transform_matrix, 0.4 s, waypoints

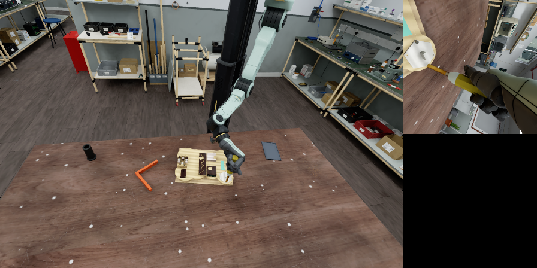R 298 -738 922, 31 -86 -41, 92 37 -10, 0, tips 80 114 95, 28 41 84, 7 39 70, -16 38 59. Base. Camera 407 -1215 1592, -37 64 -68, 82 57 9
matrix: -0.236 0.922 0.306 0.298 0.347 0.374 -0.860 -0.738 -0.908 -0.097 -0.409 0.922; gripper: 0.000; thumb: 0.080 0.114 0.095; index: 0.028 0.041 0.084; middle: 0.007 0.039 0.070; ring: -0.016 0.038 0.059
base: 0.000 0.000 0.000

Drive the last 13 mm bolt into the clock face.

matrix: -0.234 0.923 0.307 0.298 0.336 0.373 -0.865 -0.738 -0.912 -0.099 -0.397 0.918; thumb: 0.079 0.114 0.096; index: 0.028 0.041 0.082; middle: 0.006 0.042 0.068; ring: -0.016 0.042 0.058
